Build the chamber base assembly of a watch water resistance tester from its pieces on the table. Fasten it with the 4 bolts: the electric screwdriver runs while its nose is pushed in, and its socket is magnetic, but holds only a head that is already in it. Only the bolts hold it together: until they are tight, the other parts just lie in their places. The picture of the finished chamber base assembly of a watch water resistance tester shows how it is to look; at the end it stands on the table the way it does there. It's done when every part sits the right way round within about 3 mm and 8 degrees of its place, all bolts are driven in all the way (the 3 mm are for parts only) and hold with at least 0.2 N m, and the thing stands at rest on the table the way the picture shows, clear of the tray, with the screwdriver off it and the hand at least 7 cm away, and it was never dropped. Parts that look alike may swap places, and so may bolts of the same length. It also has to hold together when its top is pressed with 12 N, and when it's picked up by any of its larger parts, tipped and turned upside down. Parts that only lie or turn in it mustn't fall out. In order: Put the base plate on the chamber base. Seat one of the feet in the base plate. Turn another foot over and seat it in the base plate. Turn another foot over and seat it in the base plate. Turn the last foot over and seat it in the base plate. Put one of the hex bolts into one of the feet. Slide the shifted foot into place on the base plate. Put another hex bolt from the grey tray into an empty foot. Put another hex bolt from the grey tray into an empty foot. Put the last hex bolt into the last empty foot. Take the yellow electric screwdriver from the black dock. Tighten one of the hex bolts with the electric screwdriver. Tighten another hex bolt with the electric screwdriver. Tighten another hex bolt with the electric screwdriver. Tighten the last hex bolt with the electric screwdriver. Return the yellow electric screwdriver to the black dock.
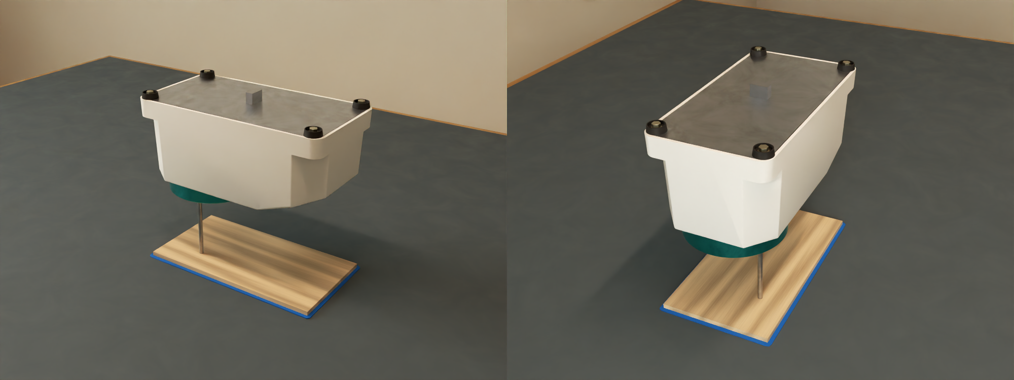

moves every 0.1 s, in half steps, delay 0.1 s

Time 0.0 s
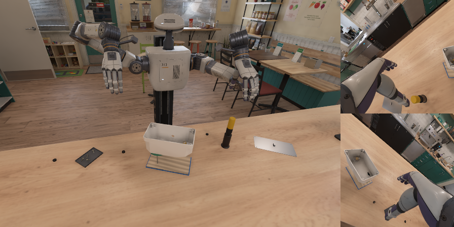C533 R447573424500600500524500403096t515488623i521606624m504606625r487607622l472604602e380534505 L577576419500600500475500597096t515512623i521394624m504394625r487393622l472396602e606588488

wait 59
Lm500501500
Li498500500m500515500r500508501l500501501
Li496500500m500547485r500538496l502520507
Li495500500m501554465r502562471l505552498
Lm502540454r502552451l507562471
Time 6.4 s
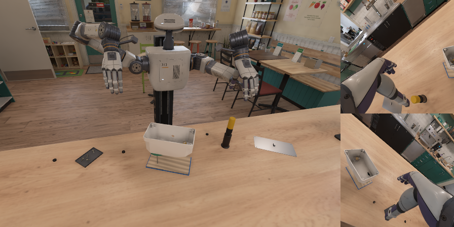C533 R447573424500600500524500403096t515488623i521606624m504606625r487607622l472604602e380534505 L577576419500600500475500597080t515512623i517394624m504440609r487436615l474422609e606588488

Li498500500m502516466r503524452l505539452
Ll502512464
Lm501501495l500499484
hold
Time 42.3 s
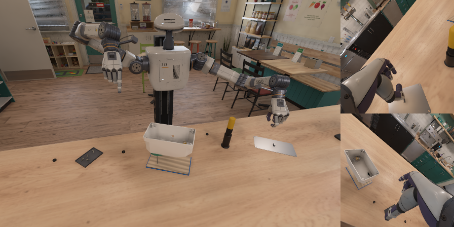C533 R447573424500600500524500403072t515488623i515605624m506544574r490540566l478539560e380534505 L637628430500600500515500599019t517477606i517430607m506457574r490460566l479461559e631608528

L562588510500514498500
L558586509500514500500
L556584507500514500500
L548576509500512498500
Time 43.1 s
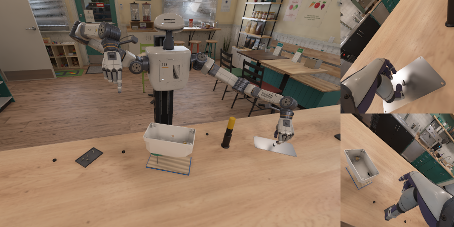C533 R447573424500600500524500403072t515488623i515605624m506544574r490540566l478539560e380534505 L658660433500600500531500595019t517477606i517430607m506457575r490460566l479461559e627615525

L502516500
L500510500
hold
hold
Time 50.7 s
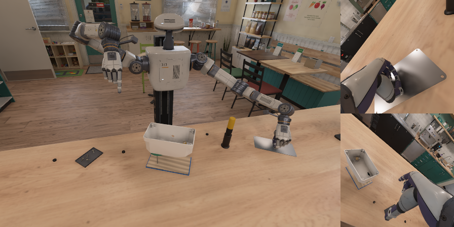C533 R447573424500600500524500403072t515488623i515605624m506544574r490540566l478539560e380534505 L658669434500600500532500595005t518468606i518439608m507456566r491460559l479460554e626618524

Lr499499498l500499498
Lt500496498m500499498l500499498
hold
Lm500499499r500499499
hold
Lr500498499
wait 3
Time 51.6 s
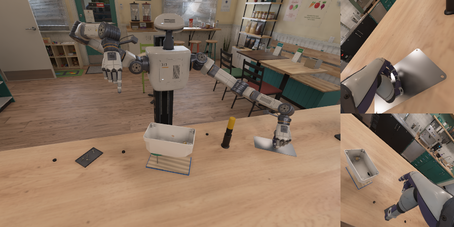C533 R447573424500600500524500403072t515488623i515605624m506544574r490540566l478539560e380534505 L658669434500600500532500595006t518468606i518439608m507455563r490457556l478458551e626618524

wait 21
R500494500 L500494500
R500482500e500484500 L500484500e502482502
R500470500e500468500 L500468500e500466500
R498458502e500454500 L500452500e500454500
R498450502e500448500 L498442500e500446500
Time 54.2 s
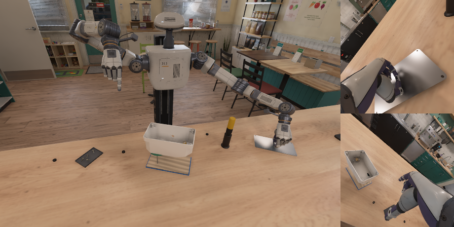C533 R447568424500600500524500403072t515488623i515605624m506544574r490540566l478539560e380528505 L658665434500600500532500595006t518468607i518439608m507455563r490457556l478458551e626613524

R498440502e500440500 L498434500e500438500
R500434500e498432498 L500428500e498430498
R498430500e495424497 L500426502e496424499
R498428500e493420495 L500424502e493420497
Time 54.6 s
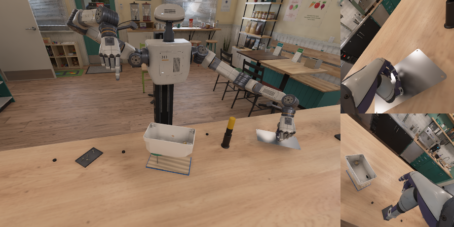C533 R447555424500600500524500403072t515488623i515605624m506544574r490540566l478539560e382516506 L658652434500600500533500595006t518468607i518439608m507455563r490457556l478458551e627600525

R498430502e489418492 L498426500e487420496
R500434502e484418488 L498430500e485422494
R500440500e482420487 L498436502e481426493
R498450500e477426485 L498448502e476434492
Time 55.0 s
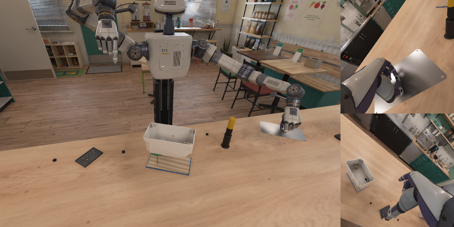C533 R447541424499600500524500403072t515488623i515605624m506544574r490540566l478539560e383503506 L658637433500600500533500594006t518468607i518439608m507455563r490457556l478458551e629587525

R498462500e475436486 L498458502e476444492
R498474500e475448486 L496470503e476456492
R498488500e477464485 L496484503e477472494
Re482476489 Le481482493
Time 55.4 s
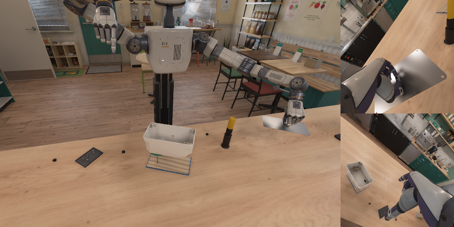C533 R447533424499600500524500403072t515488623i515605624m506544574r490540566l478539560e382496506 L658630434500600500533500594006t518468607i518439608m507455563r490457556l478458551e627580525

hold
hold
hold
hold
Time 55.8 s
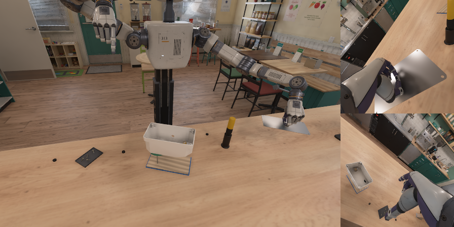C533 R447534424500600500524500403072t515488623i515605624m506544574r490540566l478539559e380494505 L658630434500600500532500595006t518468607i518439608m507455563r490457556l478458551e626579524

hold
Li502507496
hold
Li501507496
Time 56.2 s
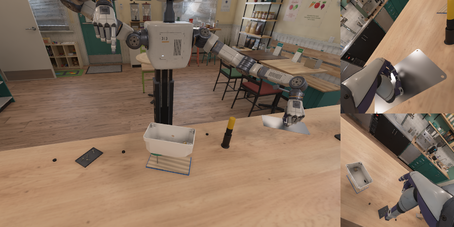C533 R447533424500600500524500403072t515488623i515605624m506544574r490540566l478539559e380494505 L658630434500600500532500595006t518468607i518439608m507455563r490457556l478458551e626579524

hold
Lt500496498
hold
hold
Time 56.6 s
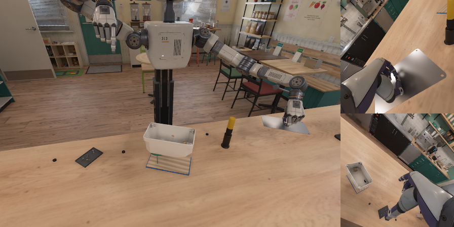C533 R447533424500600500524500403072t515488623i515605624m506544574r490540566l478539559e380494505 L658630434500600500532500595006t518468607i518440608m507455563r490457556l478458551e626579524

hold
hold
hold
hold
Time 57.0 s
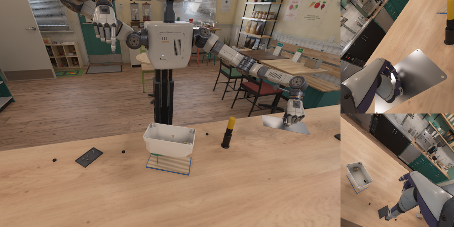C533 R447533424500600500524500403072t515488623i515605624m506544574r490540566l478539559e380494505 L658630434500600500532500595006t518468607i518440608m507455563r490457556l478458551e626579524

hold
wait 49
Lt499496498
hold
hold
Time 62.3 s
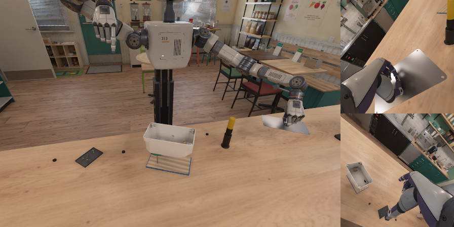C533 R447533424500600500524500403072t515488623i515605624m506544574r490540566l478539559e380494505 L658630434500600500532500595006t517468607i518440608m507455563r490457556l478458551e626579524

Lt500496498
hold
hold
hold
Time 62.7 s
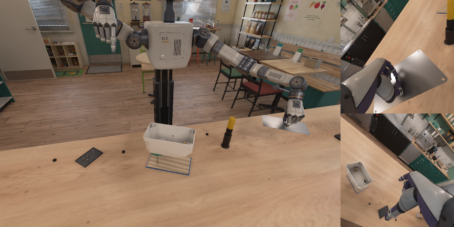C533 R447533424500600500524500403072t515488623i515605624m506544574r490540566l478539559e380494505 L658630434500600500532500595006t517468607i518440608m507455563r490457556l478458551e626579524

hold
hold
hold
hold
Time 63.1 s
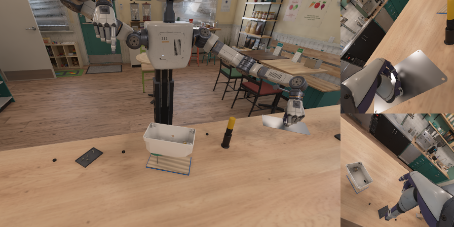C533 R447533424500600500524500403072t515488623i515605624m506544574r490540566l478539559e380494505 L658630434500600500532500595006t517468607i518440608m507455563r490457556l478458551e626579524

hold
hold
hold
hold
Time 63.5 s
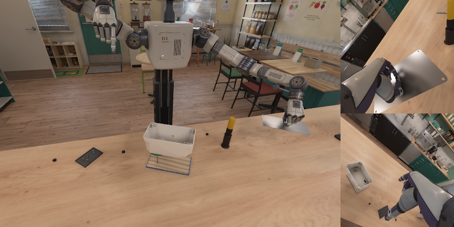C533 R447533424500600500524500403072t515488623i515605624m506544574r490540566l478539559e380494505 L658630434500600500532500595006t517468607i518440608m507455563r490457556l478458551e626579524

hold
hold
hold
hold
hold
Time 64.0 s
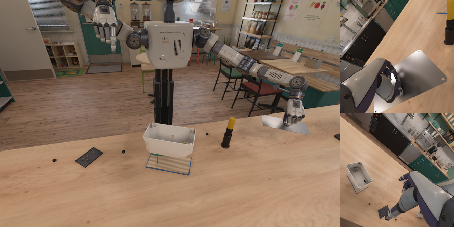C533 R447533424500600500524500403072t515488623i515605624m506544574r490540566l478539559e380494505 L658630434500600500532500595006t517468607i518440608m507455563r490457556l478458551e626579524

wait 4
Lt501496498
hold
hold
hold
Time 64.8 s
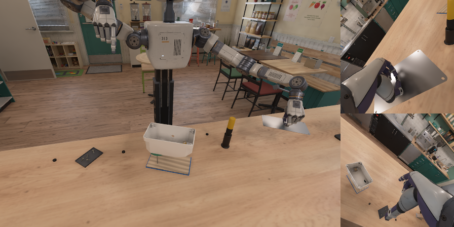C533 R447533424500600500524500403072t515488623i515605624m506544574r490540566l478539559e380494505 L658630434500600500532500595006t518468607i518440608m507455563r490457556l478458551e626579524

hold
hold
hold
hold
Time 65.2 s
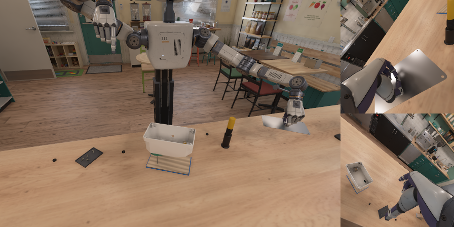C533 R447533424500600500524500403072t515488623i515605624m506544574r490540566l478539559e380494505 L658630434500600500532500595006t518468607i518440608m507455563r490457556l478458551e626579524

hold
hold
L496494499
L488490498
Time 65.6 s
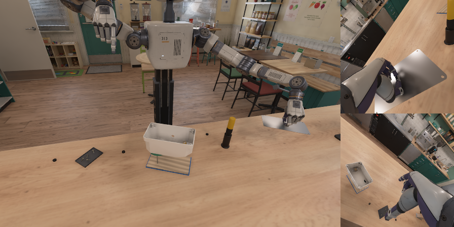C533 R447533424500600500524500403072t515488623i515605624m506544574r490540566l478539559e380494505 L658629434500600500532500595006t518468607i518440608m507455563r490457556l478458551e626579524

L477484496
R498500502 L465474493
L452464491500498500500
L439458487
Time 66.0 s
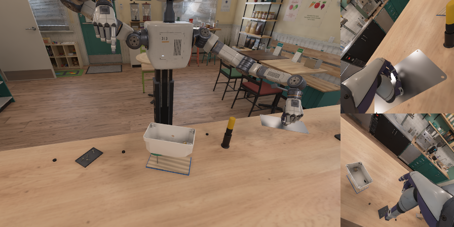C533 R447533424500600500524500403072t515488623i515605624m506544574r490540566l478539559e380494505 L654627433500600500532500595006t518468607i518440608m507455563r490457556l478458551e626579526

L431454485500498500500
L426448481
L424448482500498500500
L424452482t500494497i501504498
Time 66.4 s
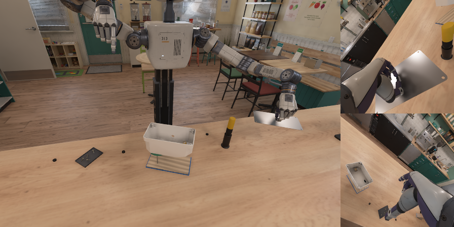C533 R447533424500600500524500403072t515488623i515605624m506544574r490540566l478539559e380494505 L640618429501600500531500595004t518468607i519442607m507455563r490457556l478458551e627580529

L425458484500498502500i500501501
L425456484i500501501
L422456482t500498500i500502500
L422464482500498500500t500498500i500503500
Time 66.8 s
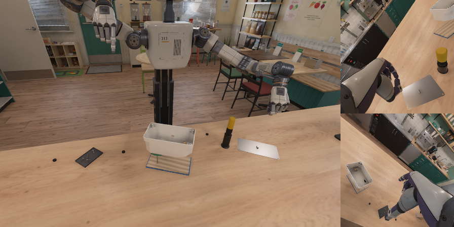C533 R447533424500600500524500403072t515488623i515605624m506544574r490540566l478539559e380494505 L622606425500600499529501596000t518461604i519447606m507455563r490457556l478458551e626579526

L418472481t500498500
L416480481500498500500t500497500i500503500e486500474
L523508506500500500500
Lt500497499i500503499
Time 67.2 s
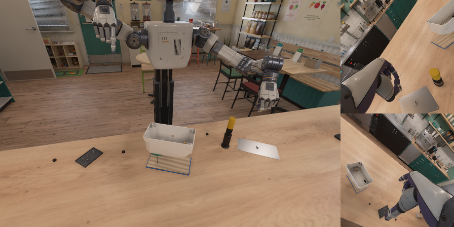C533 R447533424500600500524500403072t515488623i515605624m506544574r490540566l478539559e380494505 L606601421501600499529501596000t518460605i519448607m507455563r490457556l478458551e625579523

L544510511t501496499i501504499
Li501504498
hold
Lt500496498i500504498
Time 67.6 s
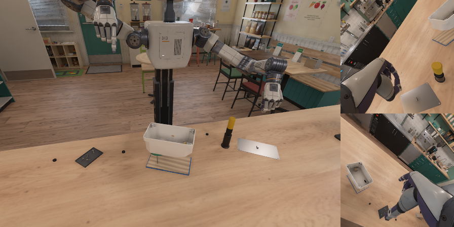C533 R447533424500600499524500403072t515488623i515605624m506544574r490540566l478539559e380494505 L615603424500600499528501596000t518460605i520449607m507455563r490457556l478458551e626579524

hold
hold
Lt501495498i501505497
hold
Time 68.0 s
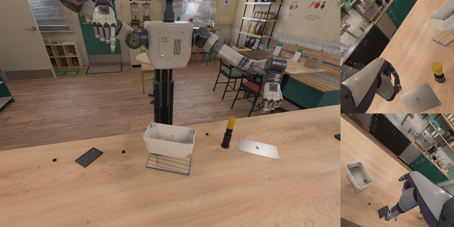C533 R447533424500600500524500403072t515488623i515605624m506544574r490540566l478539559e380494505 L614603424500600499528501596000t518460605i519449607m507455563r490457556l478458551e626579524

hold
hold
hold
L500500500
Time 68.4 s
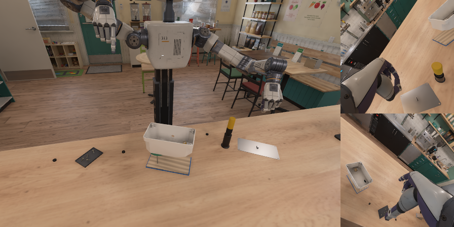C533 R447533424500600500524500403072t515488623i515605624m506544574r490540566l478539559e380494505 L614603423500600499528501596000t518460606i519449607m507455563r490457556l478458551e626579524

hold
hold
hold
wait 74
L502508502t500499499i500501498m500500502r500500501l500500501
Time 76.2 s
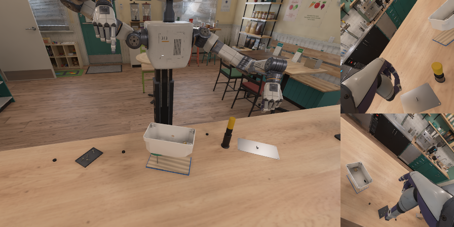C533 R447533424500600500524500403072t515488623i515605624m506544574r490540566l478539559e380494505 L614603423500600499528501596000t518460606i519449607m507455563r490457556l478458551e626579524

L506518501t500507501i499491500m500501505r500500503l501501503
L511534502500502500500t499514501i498486500m500501509r500501506l501502507
L515550504t499515501i498485501m500501505r500502508
L521570507500502500500i499489500
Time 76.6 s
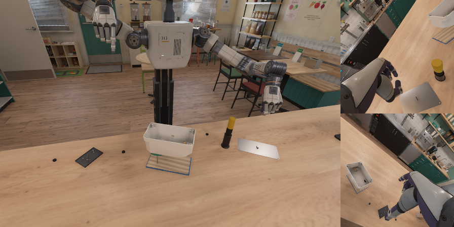C533 R447533424500600500524500403072t515488623i515605624m506544574r490540566l478539559e380494505 L616608424500600499529501596007t517469606i518438607m507456570r490458561l479460556e626580525

L526584508500502500500t500505500i499494500m499500504r500501503l500500502
L528594508500502500500r500500502
L530598507500502500500m500500503r500500501
L532598507500502500500
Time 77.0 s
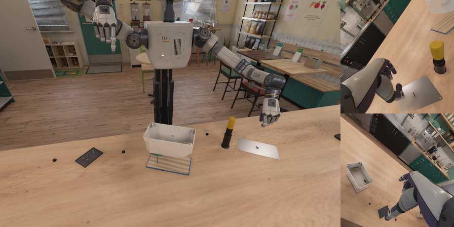C533 R447533424500600500524500403072t515488623i515605624m506544574r490540566l478539559e380494505 L621626425500600500530500595019t517476606i517430607m506457574r490459566l479460559e624585528

L532600509500504500500
L530596509
L528590508500502500500
L523580506
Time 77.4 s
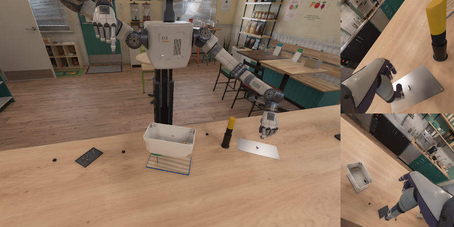C533 R447533424500600500524500403072t515488623i515605624m506544574r490540566l478539559e380494505 L629649427500600500533500594019t517477606i517430607m506457574r490459566l479460559e619592528

L517568503
L511550502500502498500
L506536501
L504522501
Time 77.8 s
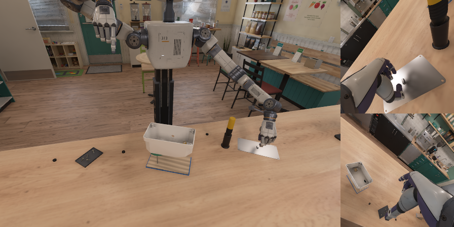C533 R447533424500600500524500403072t515488623i515605624m506544574r490540566l478539559e380494505 L631661428500600500534500594019t517477606i517430607m506457574r490459566l479460559e615595524

L502514500
hold
L500502500
hold
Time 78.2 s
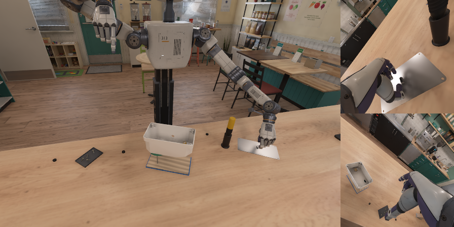C533 R447533424500600500524500403072t515488623i515605624m506544574r490540566l478539559e380494505 L631663428500600500534500594019t517477606i517430607m506457574r490459566l479460559e614595524

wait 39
L500502500t500498500i500501500
L500504500t500496499i501504499m500500498r500500498l500500499
L498510498t500495498i501505498m500500497r500500497l500500497
L498514500500498500500t500496499m500500497r500500497
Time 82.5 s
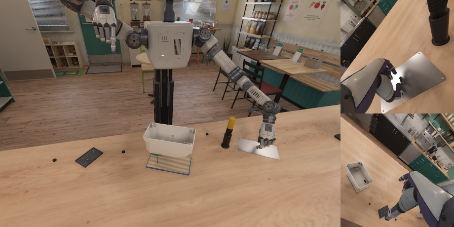C533 R447533424500600500524500403072t515488623i515605624m506544574r490540566l478539559e380494505 L631664428500600500534500594014t517473606i518433606m506457572r490459564l479460558e614595523

L498518500t500502501i499498501m500500502r500500502l500500502
L498518502i499497502r500500502l500500502
L498516500r500500502
L500514500l500500501
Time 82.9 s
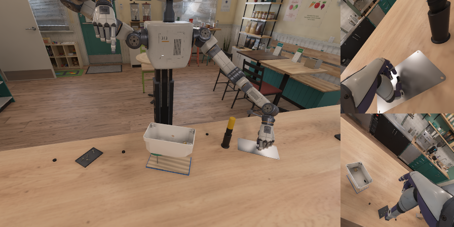C533 R447533424500600500524500403072t515488623i515605624m506544574r490540566l478539559e380494505 L631667428500600500533500594016t517475606i517431608m506457574r490459565l479460559e613596523

L500512500
L500508500
L500506500
hold
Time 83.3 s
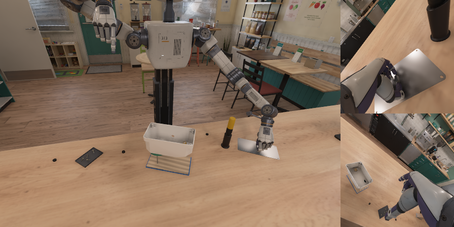C533 R447533424500600500524500403072t515488623i515605624m506544574r490540566l478539559e380494505 L631669428500600500533500594016t517475606i517431608m506457574r490460566l479461560e612597522

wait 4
Lt500498500i500502500
Lt501495500i501505500
hold
Li500505500
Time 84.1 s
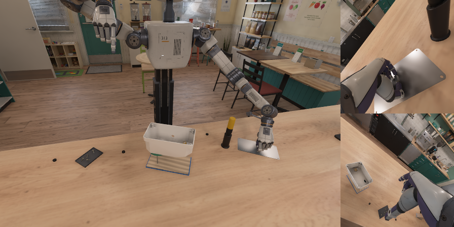C533 R447533424500600500524500403072t515488623i515605624m506544574r490540566l478539559e380494505 L631669428500600500533500594012t518472607i518434608m506457574r490460566l479461560e612597522

Lt500498500i500505500
Li501505500
Lt500498500i500501500
Li500499500
Lt500499499i500503499
Lt500497498i501506497m500500497r500500498l500500498
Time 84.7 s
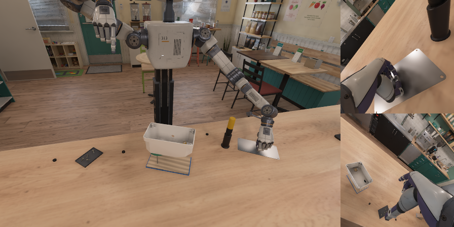C533 R447533424500600500524500403072t515488623i515605624m506544574r490540566l478539559e380494505 L631669428500600500533500594006t518469607i518438608m506457574r490460566l479461560e612597522

Lt500495497i501509496r500500497l501500497
Li501507496m500500497r500500497
Lt500494498i501508497m500500497r500500497l501499498
Lm500500497r500500497l500500498
Lm500500497l500500498
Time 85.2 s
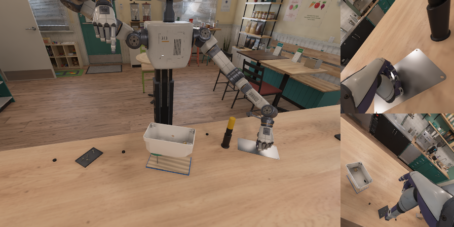C533 R447533424500600500524500403072t515488623i515605624m506544574r490540566l478539559e380494505 L631669428500600500533500594005t518468606i518439608m507456570r490460562l479460556e612597522

Lt501494497m500500497r500500497l500500498
Lm500500497l500499498
Lm500500497r500499497l500499498
Lm500500497l500499498
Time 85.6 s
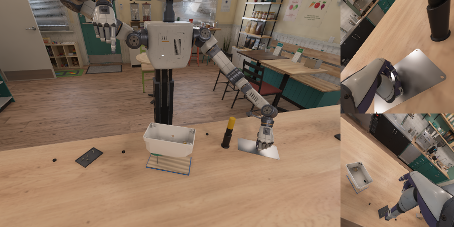C533 R447533424500600500524500403072t515488623i515605624m506544574r490540566l478539559e380494505 L631669428500600500533500594005t518468606i518440608m507456566r490460559l479460553e612597522

Lm500499498l500499498
Lr499499499
Lm500499499
L500498500r500499499
L500494500r500499499
L500488500
